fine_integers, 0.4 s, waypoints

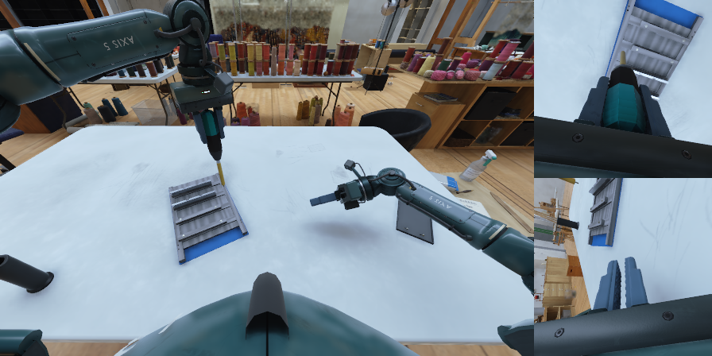R 465 -143 81, 0 92 -40, 57 -33 -75, 7. L 510 135 280, 1 0 -100, -54 84 0, 34. Base. Head 0 42. Camera 113 0 495, 74 0 -67, 0 -100 0
46519,-14348,8095,-19124,-6011,-3874,742,51007,13543,27988,-8892,30049,18,3354,0,0,0,11,7324

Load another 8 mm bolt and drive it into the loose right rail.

45559,-21584,7822,-22646,924,430,871,52812,21659,24773,-8898,30045,54,30,-3,24,1,16,7321
